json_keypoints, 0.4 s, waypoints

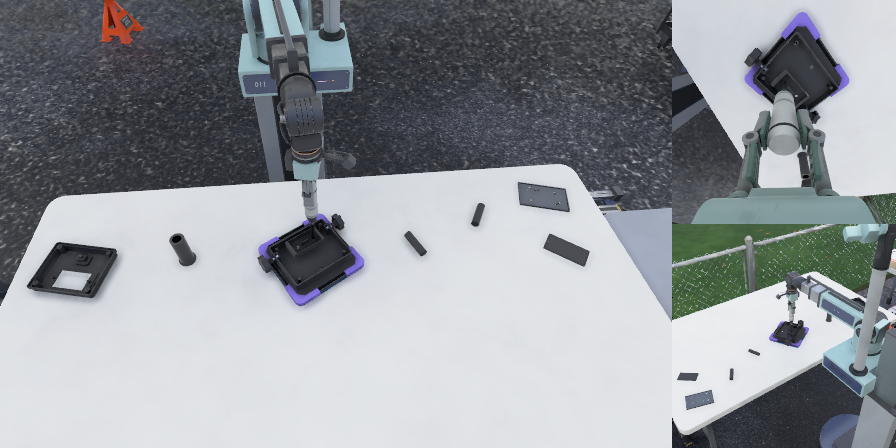R 616 64 235, 0 0 -100, 98 -18 0, 34. Base. Camera 1258 71 949, -61 5 -79, 9 100 0
{"arm": {"points": [616.0, 63.3, 354.8, 589.1, 68.5, 234.9, 642.0, 58.8, 234.7]}, "base": [0.0, 0.0, 0.000]}

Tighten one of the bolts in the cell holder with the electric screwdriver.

{"arm": {"points": [611.2, 58.3, 355.8, 602.6, 61.1, 235.8, 622.2, 57.5, 235.9]}}
